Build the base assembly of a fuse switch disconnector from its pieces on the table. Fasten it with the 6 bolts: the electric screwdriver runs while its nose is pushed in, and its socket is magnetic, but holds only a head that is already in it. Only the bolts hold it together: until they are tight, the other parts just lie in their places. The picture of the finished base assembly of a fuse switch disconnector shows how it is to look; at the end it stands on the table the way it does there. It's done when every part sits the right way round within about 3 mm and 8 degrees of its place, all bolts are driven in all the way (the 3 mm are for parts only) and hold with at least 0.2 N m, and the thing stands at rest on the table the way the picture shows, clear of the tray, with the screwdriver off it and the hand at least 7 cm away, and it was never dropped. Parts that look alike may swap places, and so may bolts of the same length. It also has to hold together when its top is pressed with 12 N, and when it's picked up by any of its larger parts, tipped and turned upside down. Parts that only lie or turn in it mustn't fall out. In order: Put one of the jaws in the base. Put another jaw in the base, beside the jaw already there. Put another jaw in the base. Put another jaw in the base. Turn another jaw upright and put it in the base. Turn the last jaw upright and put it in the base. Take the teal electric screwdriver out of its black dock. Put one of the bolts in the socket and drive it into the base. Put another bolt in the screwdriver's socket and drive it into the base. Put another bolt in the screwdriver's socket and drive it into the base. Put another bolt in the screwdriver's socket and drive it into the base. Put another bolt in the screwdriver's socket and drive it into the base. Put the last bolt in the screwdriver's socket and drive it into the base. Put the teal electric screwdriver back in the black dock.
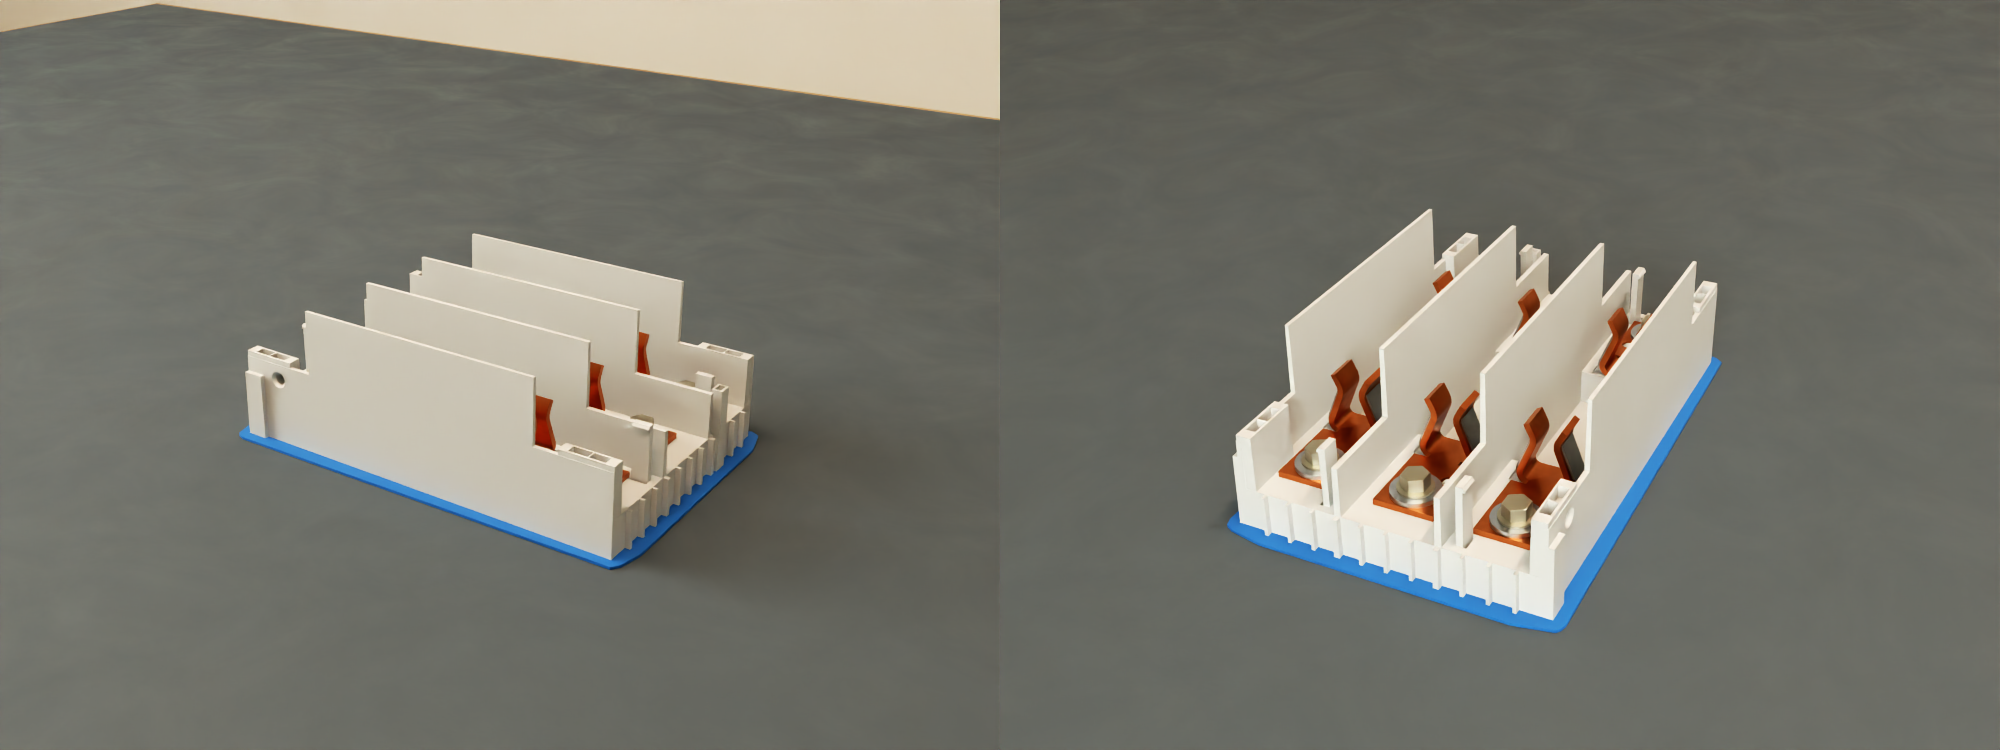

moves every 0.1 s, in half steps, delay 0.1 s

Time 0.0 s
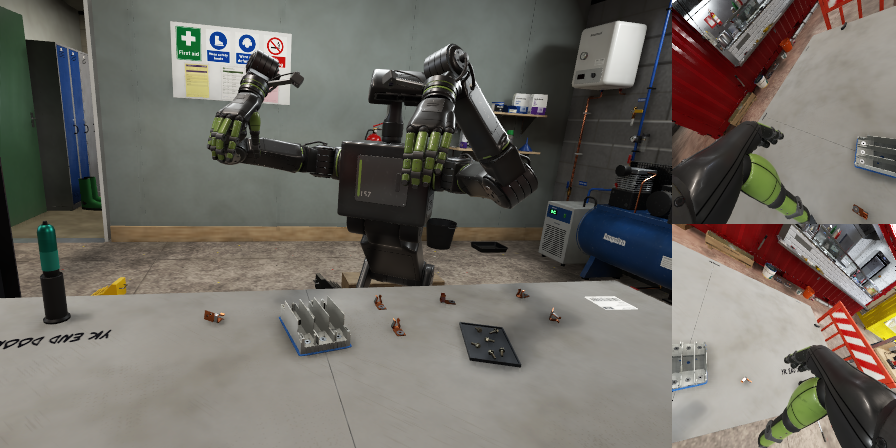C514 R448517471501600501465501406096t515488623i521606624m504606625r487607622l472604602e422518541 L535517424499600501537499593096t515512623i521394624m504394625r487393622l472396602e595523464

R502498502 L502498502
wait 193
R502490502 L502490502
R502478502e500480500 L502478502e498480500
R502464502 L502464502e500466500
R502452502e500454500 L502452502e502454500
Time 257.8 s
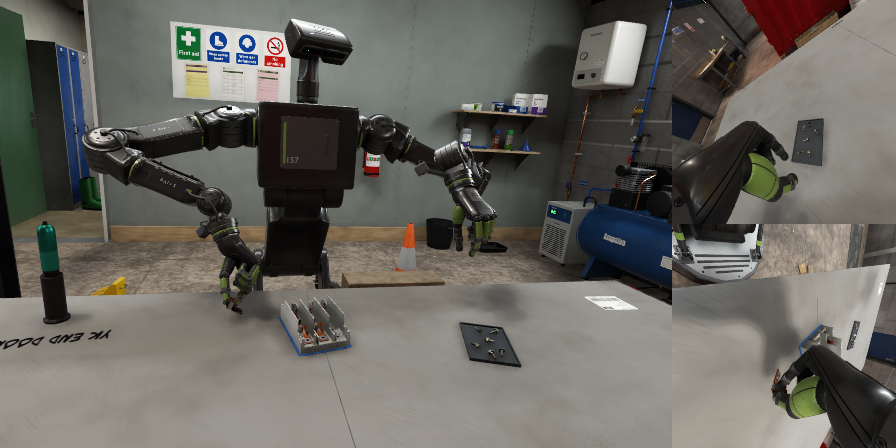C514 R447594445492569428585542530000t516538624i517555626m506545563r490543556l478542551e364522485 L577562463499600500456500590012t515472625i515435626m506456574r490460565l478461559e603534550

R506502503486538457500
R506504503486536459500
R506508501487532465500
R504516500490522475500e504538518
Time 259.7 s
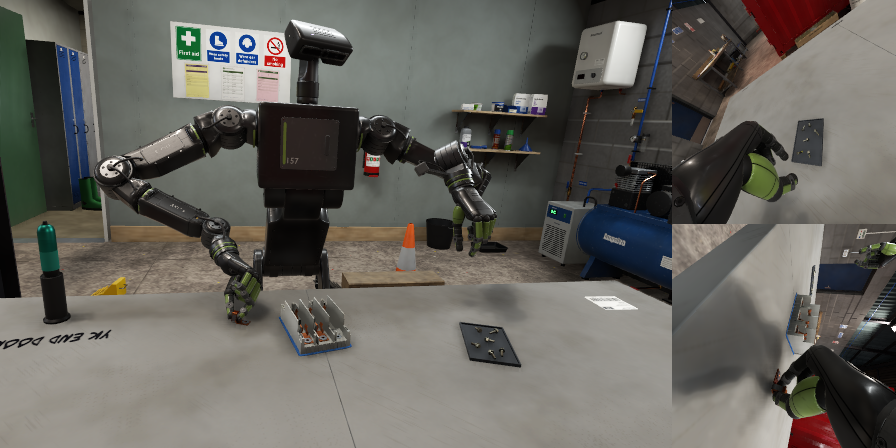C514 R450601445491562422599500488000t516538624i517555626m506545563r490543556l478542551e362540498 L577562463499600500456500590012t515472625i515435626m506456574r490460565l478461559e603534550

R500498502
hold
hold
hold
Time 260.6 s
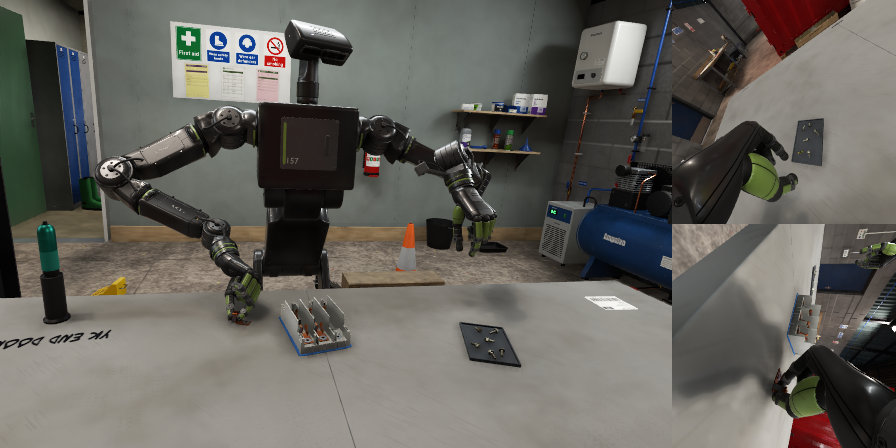C514 R450602445491562422599500488000t516538625i517555625m506545563r490543556l478542551e362540498 L577562463499600500456500590012t515472625i515435626m506456574r490460565l478461559e603534550

Rt500499500i500501500
Rt500497500i500503500
Rt500495500i500505500
Rt500490500i499511500m500500503r500498503l500499501
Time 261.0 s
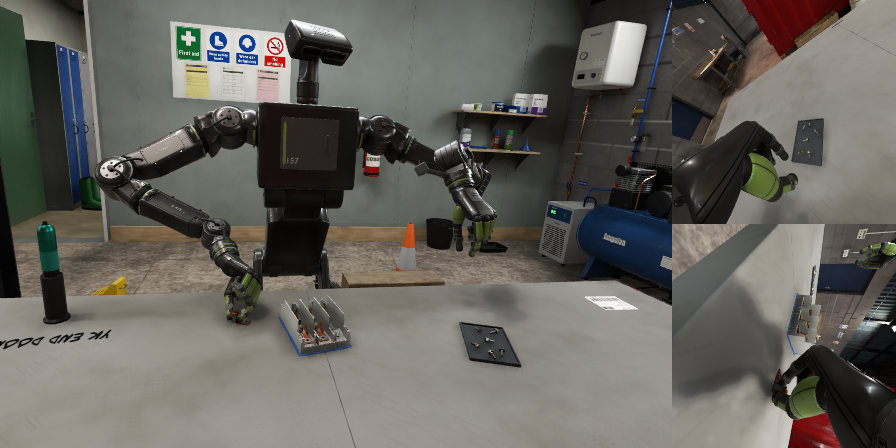C514 R450602445491562422599500488001t516535625i517557625m506545563r490543556l478542551e362540498 L577562463499600500456500590012t515472625i515435626m506456574r490460565l478461559e603534550

Rt499492500i499509500m500499506r500498506l501498506
R498498502t499495500m500499504r500499505l500498504
Rm500499506r500500503
Ri499500500m500501504r500500502l501499503
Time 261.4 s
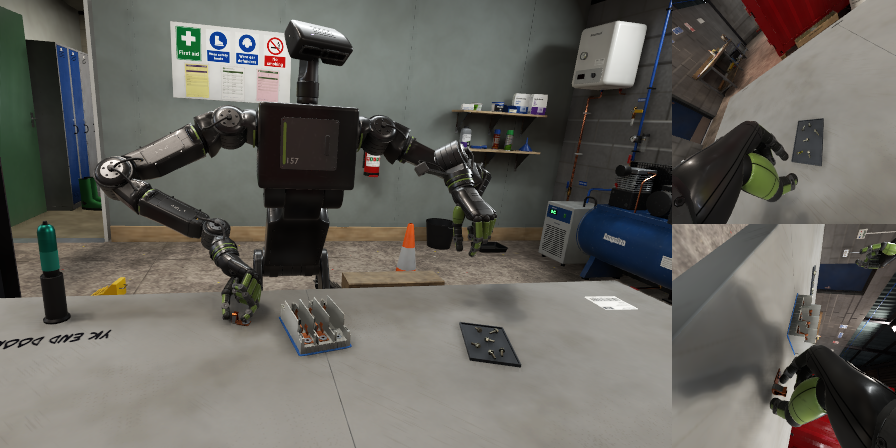C514 R450602445491562422599500488013t515527625i516566625m506544568r490541561l478540555e362540498 L577562463499600500456500590012t515472625i515435626m506456574r490460565l478461559e603534550

Rr500500502l501499503
R500494500m500500502r500500502
R500488500r500500502l500500502
R498478502r500500502
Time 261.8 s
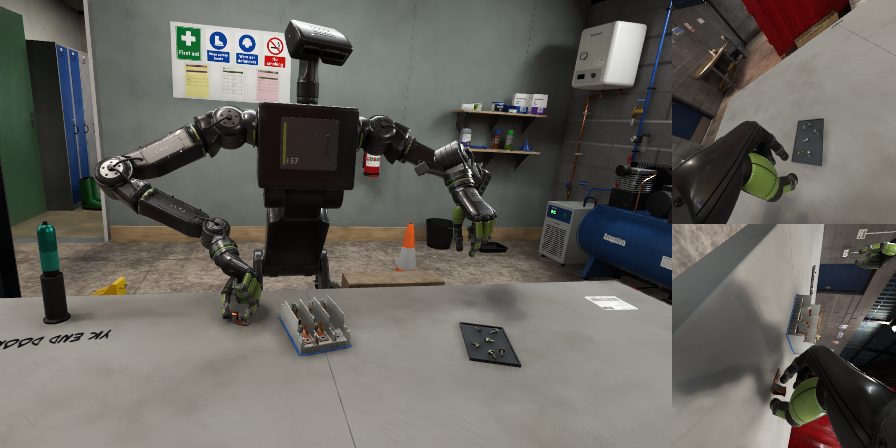C514 R450601445491562422599500488014t515527625i515567625m507544572r490541563l479539558e362540498 L577562463499600500456500590012t515472625i515435626m506456574r490460565l478461559e603534550

R498470502502500500500t500501500m500499502r500500502
R500462500508500499500t500506499i501496499m500500501
R498460498516500497500t501512497i502490498m500500498r500500498l500501498
R498466496528500497500t501517495i502485496m500500497r500500497l501500497
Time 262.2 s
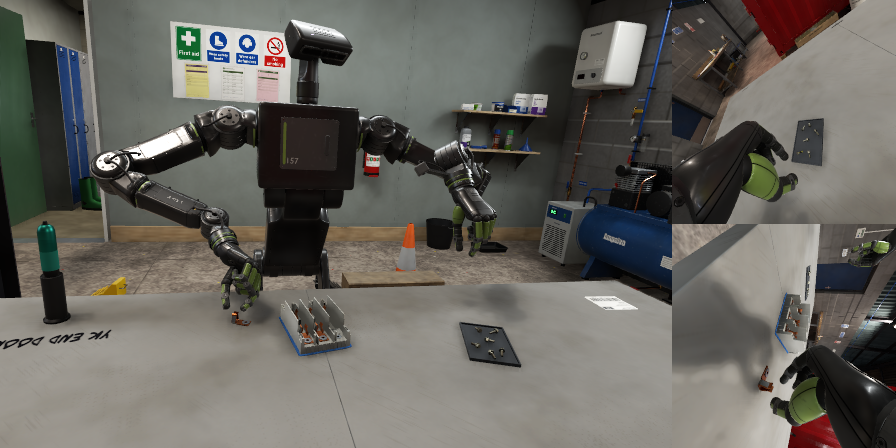C514 R450594445491567426599500488006t515532624i516563624m507544573r490541565l479539559e360534497 L577562463499600500455500590012t515472625i515435626m506456574r490460565l478461559e603534550

R499474494541500496500t500496501i499503501m500500501r500500501l500500501
R499482494547500494500r500500502l500500502
R499488494549500494500l500500502e505448466
R499490494549500494500r500500501l500500501
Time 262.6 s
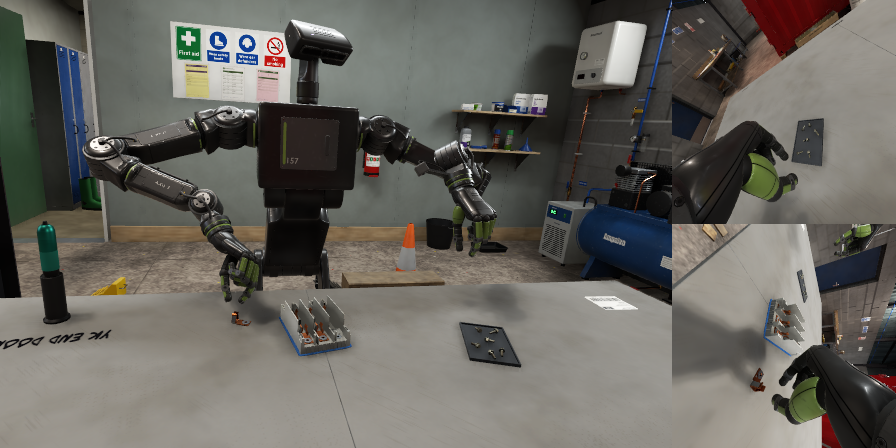C514 R450591444494585447599501489008t515531624i515564625m507544574r490541565l479539559e359526493 L577562463499600500455500590012t515472625i515435626m506456574r490460565l478461559e603534550

R499490494549500494500
R498490496549500494500
R498492496547500494500
R498492496543500494500
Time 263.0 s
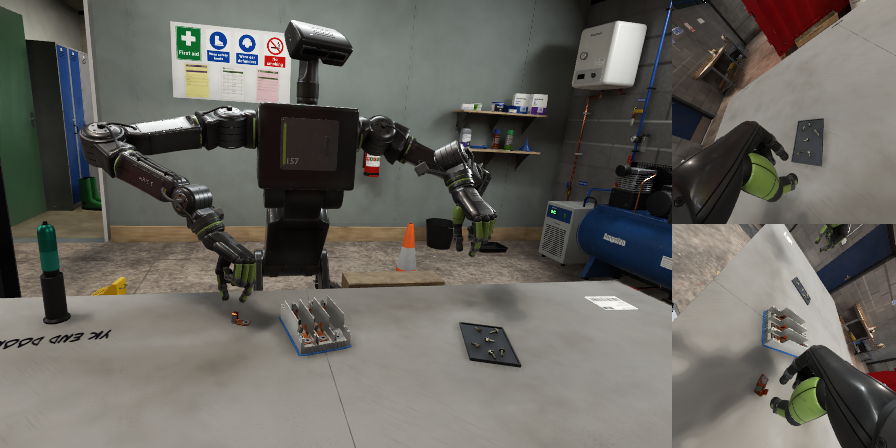C514 R449589444497599484599501489011t515528625i515565625m507544574r490541566l479539560e363517485 L577562463499600500456500590012t515472625i515435626m506456574r490460565l478461559e603535550

R498494498531502495500
R500494500520500498500
R500498502510500499500
hold
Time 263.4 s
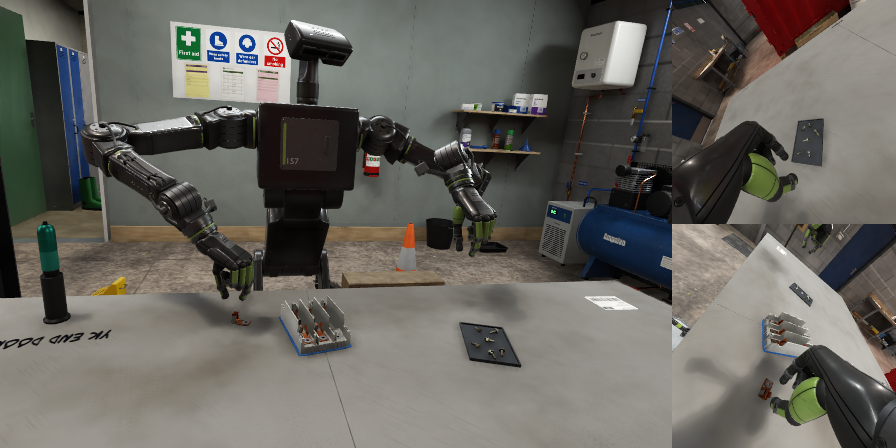C514 R449588444500600500599500490011t515528625i515565625m507544574r490541566l479539560e365517483 L577562463499600500456500590012t515472625i515435626m506456574r490460565l478461559e603535550

hold
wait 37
R500502502
R500510502500502500500
R500522504
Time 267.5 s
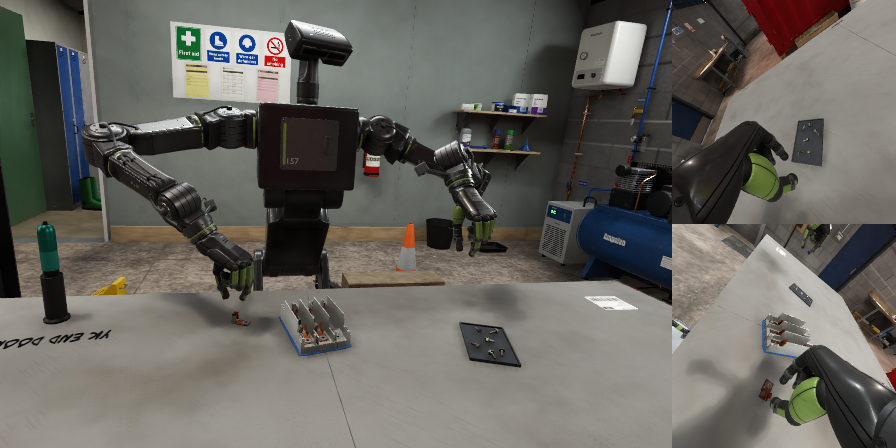C514 R450589444500600500599500489011t515528625i515565625m507544574r490541566l479539560e365518482 L577562463499600500456500590012t515472625i515435626m506456574r490460565l478461559e603535550

R500534504500504500500
R500538504
R498532502
R498524502
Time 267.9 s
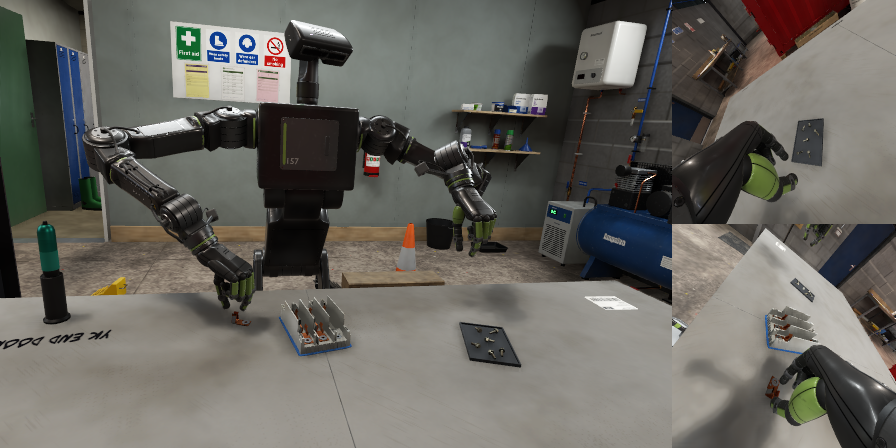C514 R450596444500600501599500487011t515528625i515565625m507544574r490541566l479539560e366520482 L577562463499600500455500590012t515472625i515435626m506456574r490460565l478461559e603535550

R500514502
R500508502
hold
hold
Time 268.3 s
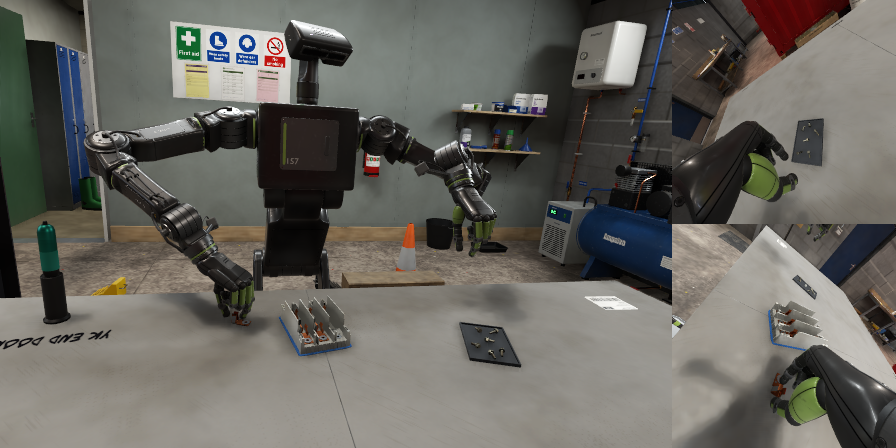C514 R450600444500600501599500487011t515528625i515565625m507544574r490541566l479539560e367522482 L577562463499600500456500590012t515472625i515435626m506456574r490460565l478461559e603535550

Rt499507500i500496500
hold
Rt500507500i501495500
Rt500506500i500495500
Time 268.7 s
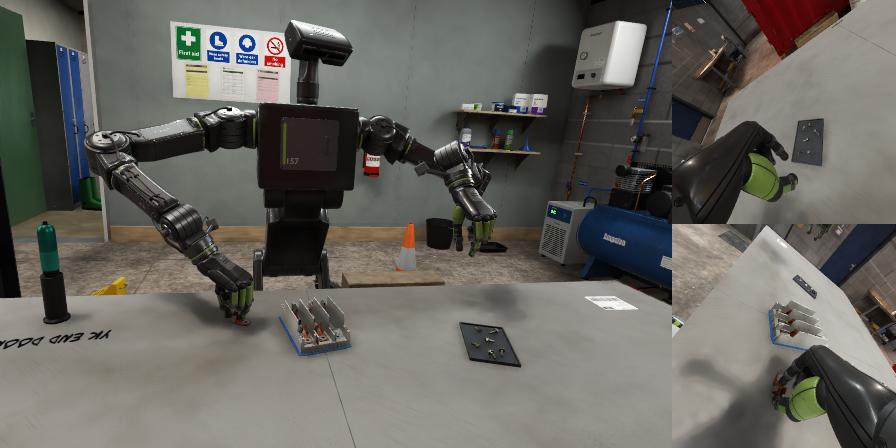C514 R449600444500600501599500487003t515535625i515561625m507544574r490541566l479539560e367522482 L577562463499600500456500590012t515472625i515435626m506456574r490460565l478461559e603535550

Rt500505500i500495500
Rt500505500i500495500
Rt500503499i500497499
Rt501507497i501493497m500500498r500500498l500501498
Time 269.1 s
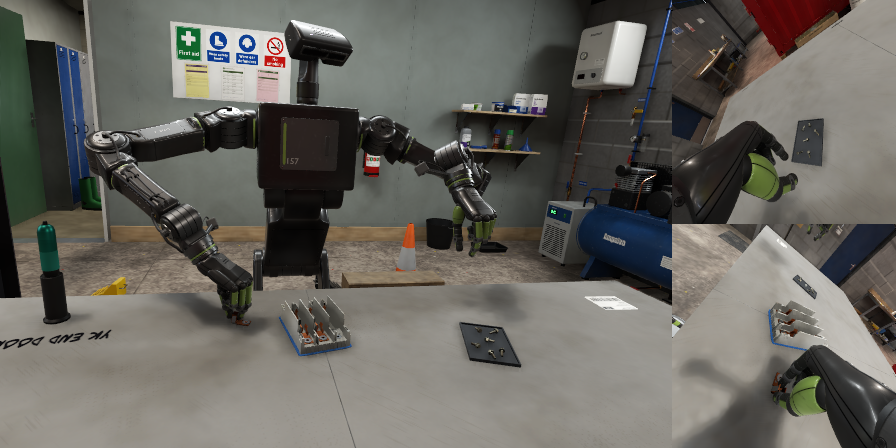C514 R449600444500600501599500487000t515538625i516559626m507544574r490541566l479539560e367522482 L577562463499600500455500590012t515472625i515435626m506456574r490460565l478461559e603535550

Rm500500497r500500497l501500497
Rt501509497i501492498m500500497l501500497
Rm500500497r500500497l501500498
Rm500500497r500500497l500500498
